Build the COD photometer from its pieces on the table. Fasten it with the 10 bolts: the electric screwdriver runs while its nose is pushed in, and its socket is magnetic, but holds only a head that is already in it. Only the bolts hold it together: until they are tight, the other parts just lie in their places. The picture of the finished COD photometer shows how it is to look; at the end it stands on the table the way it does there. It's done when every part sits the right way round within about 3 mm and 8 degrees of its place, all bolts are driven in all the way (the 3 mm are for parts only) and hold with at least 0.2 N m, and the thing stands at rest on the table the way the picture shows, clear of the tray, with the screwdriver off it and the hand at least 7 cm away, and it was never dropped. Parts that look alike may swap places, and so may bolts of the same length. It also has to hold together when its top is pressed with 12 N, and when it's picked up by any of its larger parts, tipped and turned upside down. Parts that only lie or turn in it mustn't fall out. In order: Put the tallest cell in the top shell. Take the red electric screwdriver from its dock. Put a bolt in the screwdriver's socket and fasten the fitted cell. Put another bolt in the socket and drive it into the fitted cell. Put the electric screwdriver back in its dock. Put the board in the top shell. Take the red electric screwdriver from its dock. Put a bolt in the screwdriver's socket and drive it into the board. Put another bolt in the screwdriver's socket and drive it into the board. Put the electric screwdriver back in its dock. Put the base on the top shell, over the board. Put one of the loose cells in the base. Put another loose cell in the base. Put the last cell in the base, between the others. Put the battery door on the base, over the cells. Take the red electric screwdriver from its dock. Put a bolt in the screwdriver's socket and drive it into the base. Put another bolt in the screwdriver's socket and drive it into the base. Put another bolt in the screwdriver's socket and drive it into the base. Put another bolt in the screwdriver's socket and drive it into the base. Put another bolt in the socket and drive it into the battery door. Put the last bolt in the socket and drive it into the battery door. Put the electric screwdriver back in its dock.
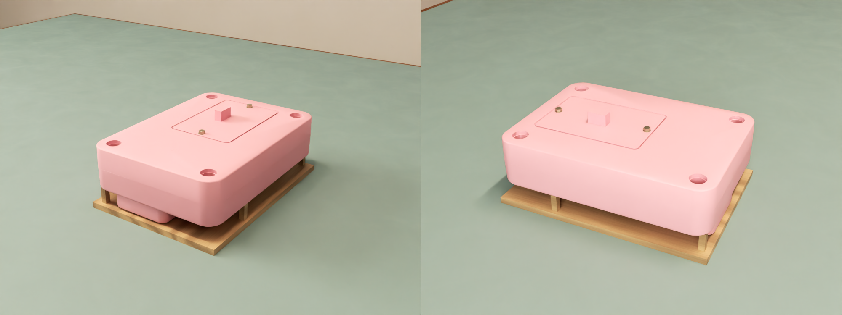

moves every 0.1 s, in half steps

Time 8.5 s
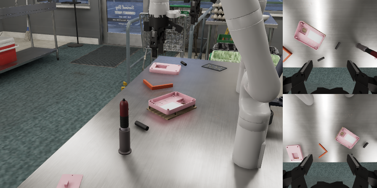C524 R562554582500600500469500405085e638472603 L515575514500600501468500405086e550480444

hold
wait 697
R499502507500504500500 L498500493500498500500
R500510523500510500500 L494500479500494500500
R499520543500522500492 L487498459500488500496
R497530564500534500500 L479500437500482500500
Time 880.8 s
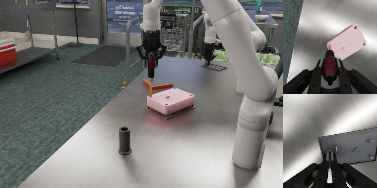C524 R618645720501600500558500419002e598509667 L511593543501600501600499507030e541489475

L500488500
L500490500
L500492500
hold
hold
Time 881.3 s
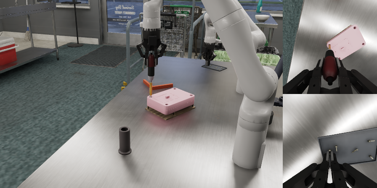C524 R618645720501600500558500419002e598509667 L511592543501600501600499507030e542489475

hold
hold
hold
hold
hold
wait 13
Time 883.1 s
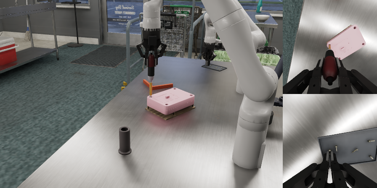C524 R618645720501600500558500419002e598509667 L511592543501600501600499507030e542489475

hold
hold
hold
hold
hold
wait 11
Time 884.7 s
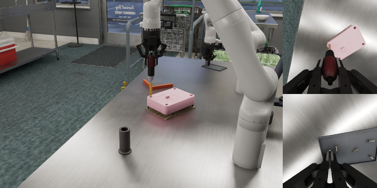C524 R618645720501600500558500419002e598509667 L511592543501600501600499507030e542489475

L500500500
L502504501
L500506500
L500506500
L500504500
hold
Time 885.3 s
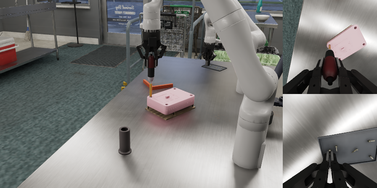C524 R618645720501600500558500419002e598509667 L511593543501600501600499507030e542489475

hold
hold
hold
hold
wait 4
L498500499
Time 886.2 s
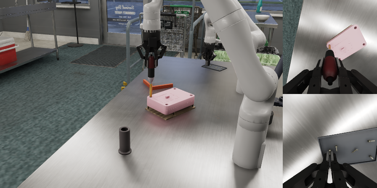C524 R618645720501600500558500419002e598509667 L511593543501600501600499507030e542489475

L498502499
L500504500
L500504500
L500502500
L500502500
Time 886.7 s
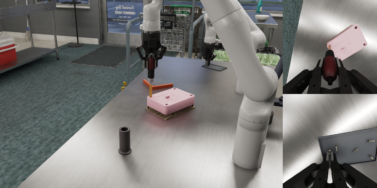C524 R618645720501600500558500419002e598509667 L511594543501600501600499507030e541489475

L500502500
L500502500
L500502500
hold
hold
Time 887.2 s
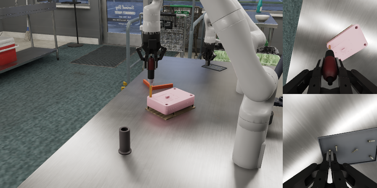C524 R618645720501600500558500419002e598509667 L511595543501600501600499507030e541489475

hold
hold
hold
hold
hold
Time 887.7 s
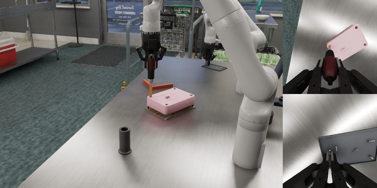C524 R618645720501600500558500419002e598509667 L511595543501600501600499507030e541489475

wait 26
R501494498
R500478497
R494466495500494500500
R482466481497484500500
R470478460493470502500
